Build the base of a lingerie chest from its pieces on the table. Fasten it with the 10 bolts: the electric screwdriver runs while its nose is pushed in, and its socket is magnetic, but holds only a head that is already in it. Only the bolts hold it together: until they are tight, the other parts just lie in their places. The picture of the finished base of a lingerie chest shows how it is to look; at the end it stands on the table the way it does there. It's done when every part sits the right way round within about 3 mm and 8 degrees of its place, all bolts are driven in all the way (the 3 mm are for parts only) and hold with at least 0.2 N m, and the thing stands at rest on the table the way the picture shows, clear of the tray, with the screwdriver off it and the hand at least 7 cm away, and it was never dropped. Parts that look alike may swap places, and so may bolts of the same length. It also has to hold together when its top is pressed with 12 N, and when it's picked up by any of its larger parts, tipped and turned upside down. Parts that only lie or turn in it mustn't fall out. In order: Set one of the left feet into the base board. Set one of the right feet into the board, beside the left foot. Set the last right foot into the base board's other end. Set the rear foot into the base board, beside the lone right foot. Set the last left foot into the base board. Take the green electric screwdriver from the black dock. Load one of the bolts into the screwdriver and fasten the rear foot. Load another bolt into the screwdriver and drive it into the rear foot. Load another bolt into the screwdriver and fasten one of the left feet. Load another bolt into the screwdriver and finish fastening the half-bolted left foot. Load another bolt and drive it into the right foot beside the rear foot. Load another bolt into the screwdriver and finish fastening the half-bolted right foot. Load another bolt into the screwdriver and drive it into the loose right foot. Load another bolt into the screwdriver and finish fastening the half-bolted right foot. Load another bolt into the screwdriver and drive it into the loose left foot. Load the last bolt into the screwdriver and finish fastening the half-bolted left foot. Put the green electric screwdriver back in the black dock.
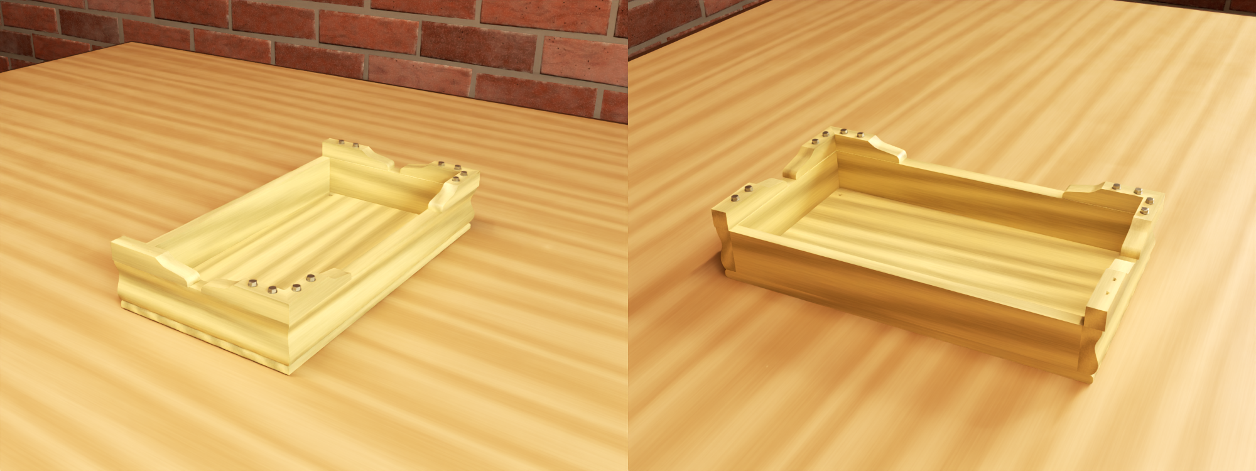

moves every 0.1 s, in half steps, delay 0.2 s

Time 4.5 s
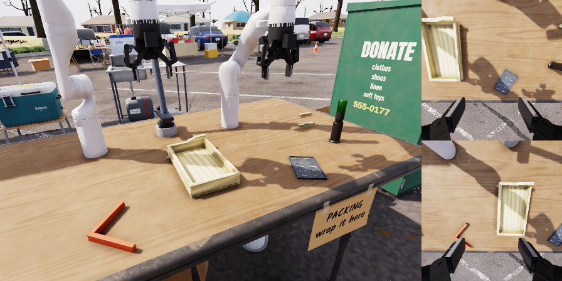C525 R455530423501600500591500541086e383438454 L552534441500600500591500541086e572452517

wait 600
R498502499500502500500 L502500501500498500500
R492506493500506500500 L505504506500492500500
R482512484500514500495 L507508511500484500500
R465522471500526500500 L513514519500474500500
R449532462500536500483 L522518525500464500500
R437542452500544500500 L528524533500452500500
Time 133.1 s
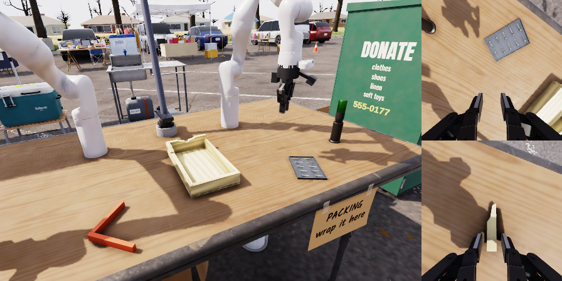C525 R356609339525594477434500425033e361469393 L564565455499600500444500417032e542441516

hold
hold
R500500500
hold
hold
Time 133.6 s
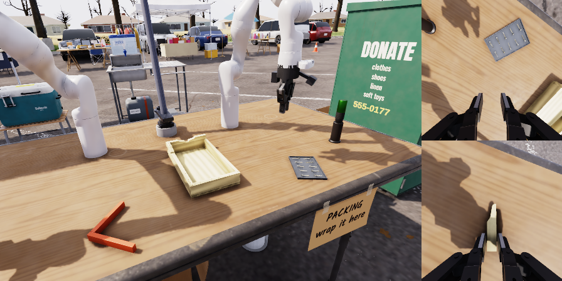C525 R355609339525594477434500425016e360468393 L564565455499600500444500417032e542441516

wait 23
R500496500 L495498496499500502500
R500490500 L486496492499502504500
R502480501 L472492483497506510500
R507470504 L454488472497510516500
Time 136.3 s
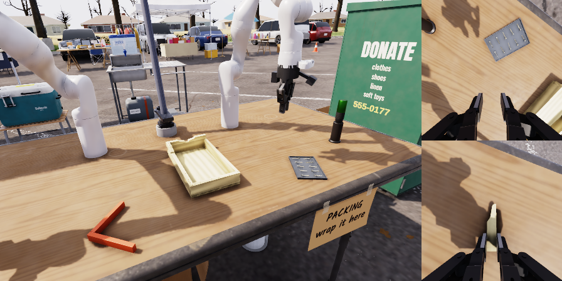C525 R355609339525594477434500425016e361468394 L564565455499600500444500417032e542441516

R519464512502502499500 L438482463496512522500e521506494
R536462521506504495500 L423478456493514525500
R557464533509506492500 L418474453492514529500
R573466542510508488500 L413474449491514531500
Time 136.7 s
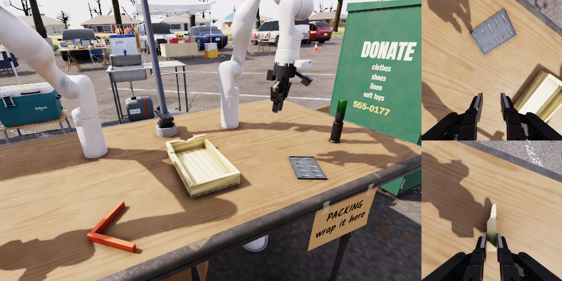C525 R357603340526594477433500426016e363465397 L554563450488599498439492421032e544442515

R586472555512510487500e540470535 L415476450489514530500
R589472558512510487500 L415476450487514530500
R591472558512510487500 L415476450487514530500
R591472558514510487500 L415474448487514530500
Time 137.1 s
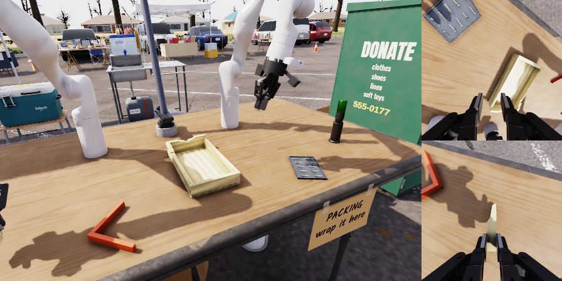C525 R369597348531593482430509429016e370458404 L539558441471596494435476428032e549443512

R591474558514510487500 L415474450487514530500
R589472558514508487500 L415474450485514529500e538524470
R587472557514508487500 L415478450486512527500
R588472555514510487500 L420484453486510525500
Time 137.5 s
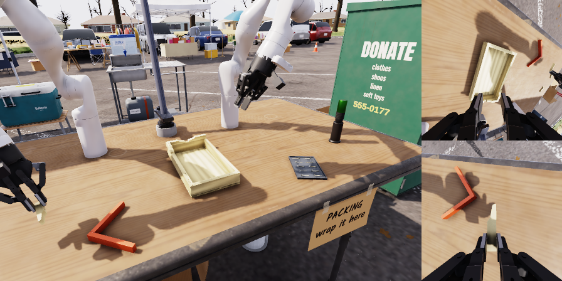C525 R391590362538592488426523437016e376452413 L519551429449586490435454439032e554447507

R589472558514510487500 L424494461487508521500
R591472560514508487500e524484538 L430508467489506516500
R589472560514508487500 L440522476493504510500
R587474557516510488500 L452532486
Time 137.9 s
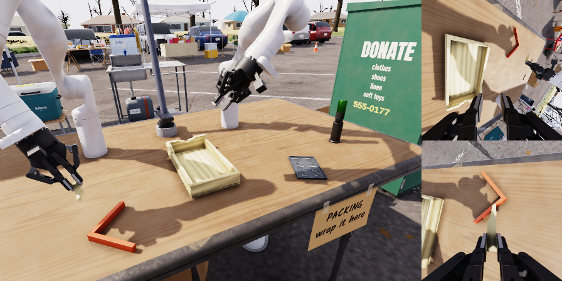C525 R409584375546589495424536446016e381448422 L502548419434574487440438450032e560452499

R590472556516510488500 L467532492
R590474556516508488500 L478526498
R590472556516508488500 L490514497
R589472558516508488500
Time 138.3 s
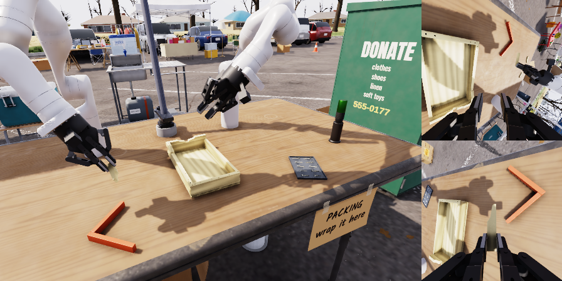C525 R428578387552585501424548456016e385445430 L491553415431571487442434453032e562456492

R591470558515508490500
R591472558515508490500
R589474558515508490500 L500500500
R589472558516508488500
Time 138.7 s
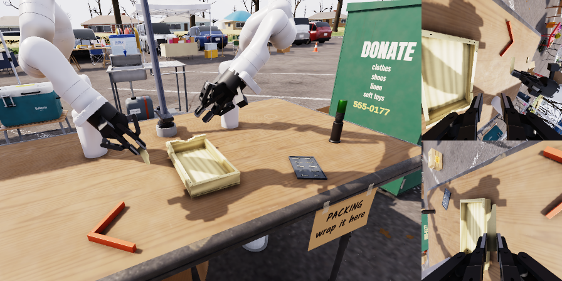C525 R447572400559580508425558467016e387443436 L490555415431571486442434453032e562457491

R584472554515508490500
R574474547513506491500
R556480535511506493500
R538486526508504494500
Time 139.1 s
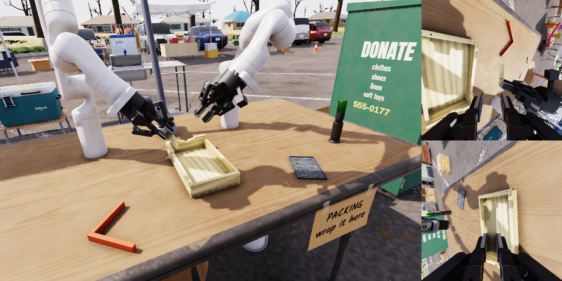C525 R466567412565575514428566479016e390442440 L490555415431571486442434453032e562457491

R523492515
hold
R502500501
hold
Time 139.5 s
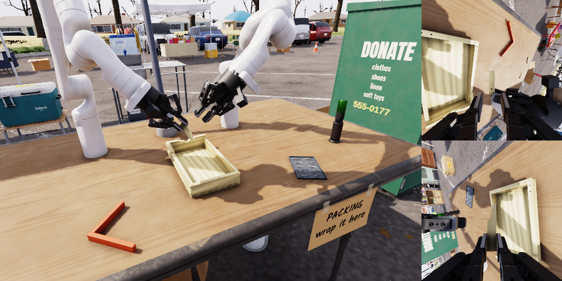C525 R475564419568572516430570485016e391442442 L490555415431571486442434453032e562457491

hold
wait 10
L500502500
L496506499500498500500
L490514499
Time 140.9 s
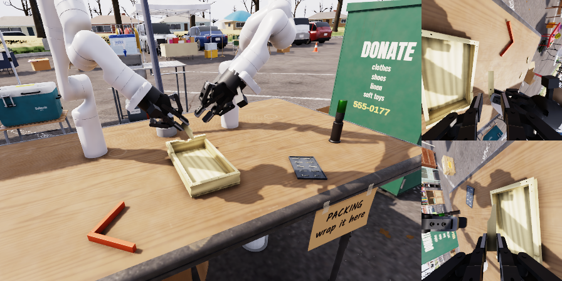C525 R475564419568572516430570485016e392442442 L490555415431571486442434453032e562457491

L480520496498498499500
L476526495
L476526495499498502500
L478526496499498502500
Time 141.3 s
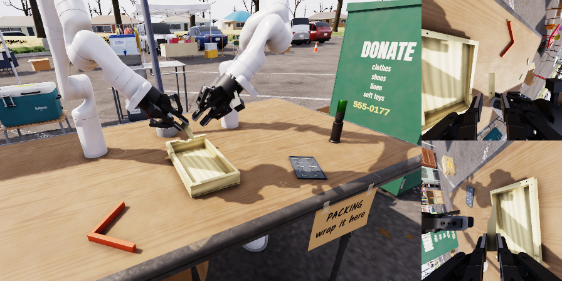C525 R475564419568572516430570485016e392442442 L487558414431571484442434453032e562458489

L479522494
L480518496
L486514498
L492510498
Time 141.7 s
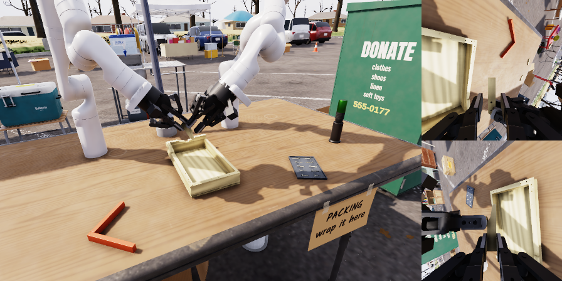C525 R475564419568572516430570485016e392442442 L482563413431570484443433452032e562460485

L496504499
hold
L500500500501500498469
hold
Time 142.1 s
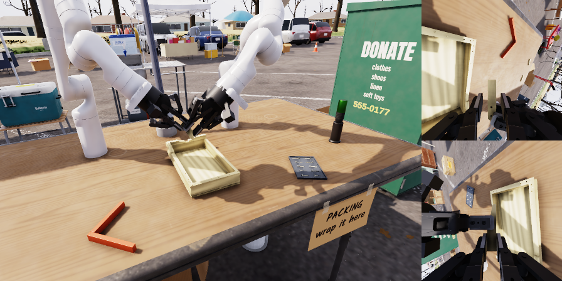C525 R475564419568572516430570485016e392442442 L481565413431570484443433452032e561461483

hold
hold
hold
hold
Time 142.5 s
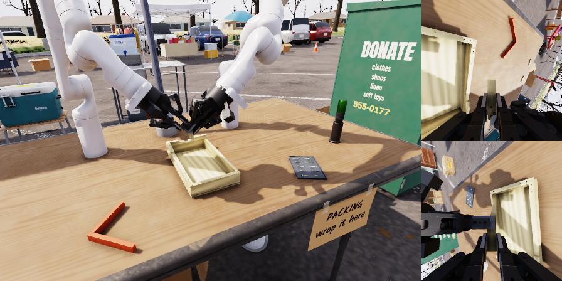C525 R475564419568572516430570485016e392442442 L481565413431571484443434452013e561461483

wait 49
R500500500500500500516
hold
hold
hold
hold
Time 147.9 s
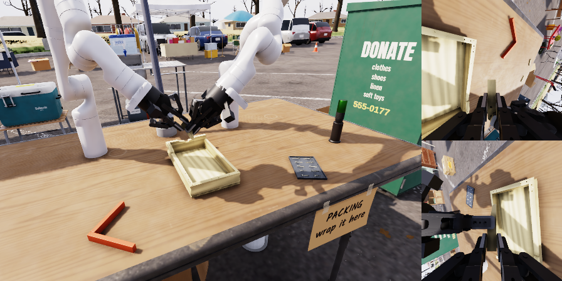C525 R475564419568572516430570485028e392442441 L481565413431571484443433452013e561461483

R498496499 L501502498
R494492500 L505504497
R487486496 L509508498
R476482495 L513510500502498501500
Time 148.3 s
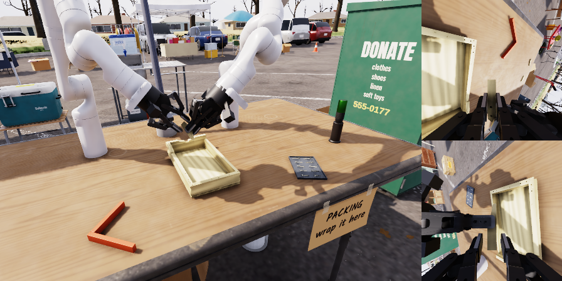C525 R475563419568572516430570485032e391442442 L481565413431571484443434452013e561461483

R466480488499500502500 L513514500505496497500
R453484484497498503500 L514518496510490495500
R439496474494496505500 L509518492517484491500
R425506463493494508500 L508520486525476486500
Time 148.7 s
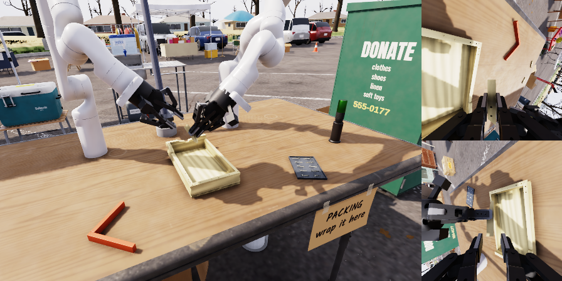C525 R469559417567572515430569484032e387441445 L484568412432572484443435449013e562462482

R418516461492492512500 L508520481528470483500e415476485
R414520458492492512500 L506520479529466479500e394476483
R412524458492492512500 L504516478529464479500e387480486
R415526456492492512500 L504518478527462479500e387486486
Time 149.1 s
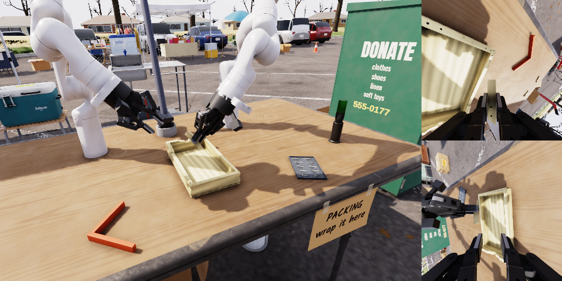C525 R455560410563576514427565478032e383440446 L485572410440579486448449431013e551459479

R419526457492490512500e505506476 L506518479525462478500e394494485
R417528457492490512500 L504518480525462478500e396502484
R417526457492492512504 L504518480523460478500e398510485
R417526457492492512500 L502520480521460477500e396516484
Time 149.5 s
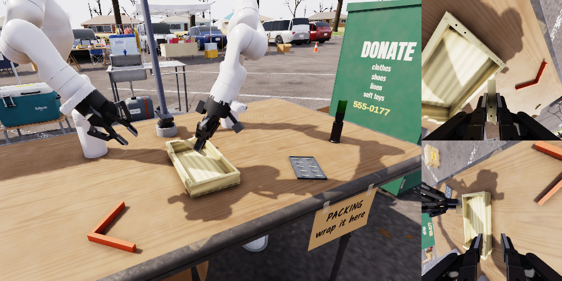C525 R436566400555582512423556469032e382441442 L487577404457590490467474409013e529457475

R417524457492490514500 L502520478519458477500e396524484
R414524454492490514497 L502522478518456476500e392532483
R412526453494490513500 L505522476516456475500e391542482
R408526452494490513500 L504524478514456475500e391552482
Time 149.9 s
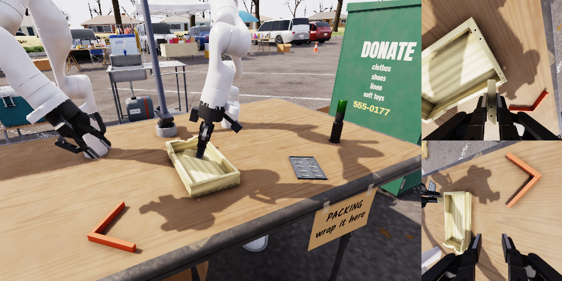C525 R420570392548587511421548462036e382442436 L488580401472596493490490401013e508460472

R408526452492490514500 L504524478511456476500e395560482
R406526451492490514500 L503528482509460478500
R408526452494490515500 L505530485507468483500e441552482
R406526451494490515500 L503532490503480488500
